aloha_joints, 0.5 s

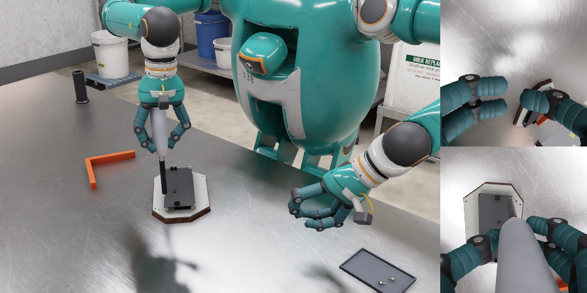R joints 96 30 -65 84 81 -97 108, 497 5 183, 6 -3 -100, 81 -58 6, 18, tips 0 -17 143, 12 19 145, -12 16 145. L joints 39 94 -50 113 -57 31 -33, 425 298 95, 30 -59 -75, 69 -40 60, 10, tips 0 14 129, 12 -13 131, -12 -13 131. Torso joints 458. Base. Camera 1029 642 608, -66 -59 -47, -66 75 -1
[0.672, 1.649, -0.873, 1.975, -0.989, 0.549, -0.575, 0.08, 0.000, 0.014, 0.129, 0.012, -0.013, 0.131, -0.012, -0.013, 0.131, 1.681, 0.519, -1.136, 1.474, 1.415, -1.690, 1.893, 0.14, 0.000, -0.017, 0.143, 0.012, 0.019, 0.145, -0.012, 0.016, 0.145, 0.458, 0.000, 0.000, 0.000]

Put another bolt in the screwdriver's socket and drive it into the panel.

[0.753, 1.742, -0.981, 1.940, -1.056, 0.667, 0.078, 0.08, 0.000, 0.015, 0.129, 0.012, -0.014, 0.131, -0.012, -0.013, 0.131, 1.682, 0.520, -1.135, 1.475, 1.416, -1.691, 1.895, 0.03, 0.000, 0.009, 0.129, 0.012, -0.007, 0.134, -0.012, -0.003, 0.137, 0.458, 0.000, 0.000, 0.000]
